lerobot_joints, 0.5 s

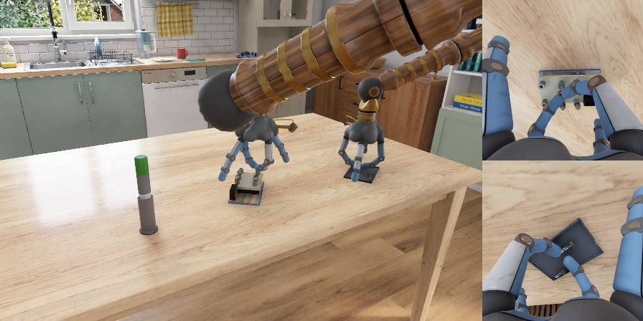R joints 70 80 -122 107 69 -64 -156, 549 -409 18, 0 0 -100, -93 -36 0, 13, tips 0 -16 163, 145 0 159, 0 16 163, -146 0 158. L joints 16 61 -83 77 60 -89 50, 715 -33 75, 0 0 -100, -99 17 0, 2, tips 0 10 162, 127 0 172, 0 -11 162, -127 0 172. Torso joints 384. Base. Camera 19 726 524, 66 -65 -38, -70 -71 0
{"right_j1.pos": 70.1, "right_j2.pos": 79.6, "right_j3.pos": -121.6, "right_j4.pos": 107.4, "right_j5.pos": 68.6, "right_j6.pos": -63.9, "right_j7.pos": -155.9, "right_grip.pos": 7, "right_thumb_x.pos": 0.0, "right_thumb_y.pos": -16.4, "right_thumb_z.pos": 162.7, "right_index_x.pos": 144.6, "right_index_y.pos": 0.1, "right_index_z.pos": 158.9, "right_middle_x.pos": 0.1, "right_middle_y.pos": 15.9, "right_middle_z.pos": 162.5, "right_ring_x.pos": -145.8, "right_ring_y.pos": 0.1, "right_ring_z.pos": 157.6, "left_j1.pos": 15.7, "left_j2.pos": 60.8, "left_j3.pos": -83.3, "left_j4.pos": 76.7, "left_j5.pos": 60.1, "left_j6.pos": -88.9, "left_j7.pos": 49.8, "left_grip.pos": 1, "left_thumb_x.pos": 0.0, "left_thumb_y.pos": 10.5, "left_thumb_z.pos": 162.4, "left_index_x.pos": 127.3, "left_index_y.pos": 0.0, "left_index_z.pos": 171.5, "left_middle_x.pos": -0.3, "left_middle_y.pos": -11.0, "left_middle_z.pos": 162.3, "left_ring_x.pos": -126.7, "left_ring_y.pos": -0.2, "left_ring_z.pos": 171.6, "t1.pos": 383.5, "forward.pos": 0.0, "left.pos": 0.0, "turn_left.pos": 0.0}

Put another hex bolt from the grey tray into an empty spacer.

{"right_j1.pos": 69.9, "right_j2.pos": 78.2, "right_j3.pos": -122.6, "right_j4.pos": 105.8, "right_j5.pos": 67.3, "right_j6.pos": -63.0, "right_j7.pos": -156.2, "right_grip.pos": 2, "right_thumb_x.pos": 0.0, "right_thumb_y.pos": -11.9, "right_thumb_z.pos": 162.8, "right_index_x.pos": 146.4, "right_index_y.pos": 0.1, "right_index_z.pos": 157.6, "right_middle_x.pos": 0.1, "right_middle_y.pos": 11.5, "right_middle_z.pos": 162.5, "right_ring_x.pos": -145.8, "right_ring_y.pos": 0.1, "right_ring_z.pos": 157.7, "left_j1.pos": 15.7, "left_j2.pos": 60.7, "left_j3.pos": -83.3, "left_j4.pos": 76.8, "left_j5.pos": 59.9, "left_j6.pos": -89.0, "left_j7.pos": 49.9, "left_grip.pos": 0, "left_thumb_x.pos": 0.0, "left_thumb_y.pos": 8.4, "left_thumb_z.pos": 161.0, "left_index_x.pos": 127.2, "left_index_y.pos": 0.0, "left_index_z.pos": 171.6, "left_middle_x.pos": 0.1, "left_middle_y.pos": -7.0, "left_middle_z.pos": 159.5, "left_ring_x.pos": -126.6, "left_ring_y.pos": -0.2, "left_ring_z.pos": 171.7, "t1.pos": 383.5, "forward.pos": -0.1, "left.pos": 0.0, "turn_left.pos": 0.0}
